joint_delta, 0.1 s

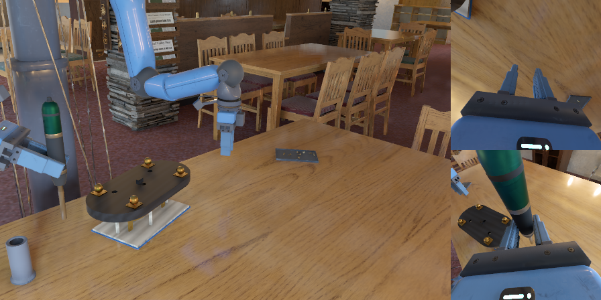R joints 19 10 100 60 -87 110, 575 -175 250, 48 75 -45, 85 -52 6, 31. L joints 19 5 104 0 -109 21, 445 342 117, 1 -1 -100, -64 77 -1, 34. Torso joints 724. Base. Camera 1297 -377 573, -71 59 -38, 63 78 3

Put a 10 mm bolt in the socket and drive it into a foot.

R502500501502499500469 L500499501500499500500 B514549484
